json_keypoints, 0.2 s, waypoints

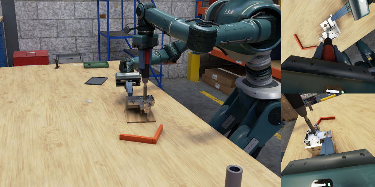R 527 70 844, -6 93 -37, 100 6 0, 0. L 469 136 983, 0 -1 -100, -68 -73 1, 31. Base. Camera 585 1378 1267, -7 -95 -31, -100 7 1
{"right": {"points": [534.1, -41.2, 888.3, 517.4, 69.6, 844.3, 537.4, 70.8, 844.3]}, "left": {"points": [469.8, 136.3, 1103.1, 452.1, 116.9, 983.3, 486.9, 154.2, 982.9]}, "base": [0.0, 0.0, 0.000]}

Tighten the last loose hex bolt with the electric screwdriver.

{"right": {"points": [534.0, -41.2, 888.3, 517.3, 69.7, 844.3, 537.3, 70.8, 844.3]}, "left": {"points": [469.8, 136.3, 1115.1, 462.6, 128.2, 995.2, 476.4, 142.9, 995.0]}}
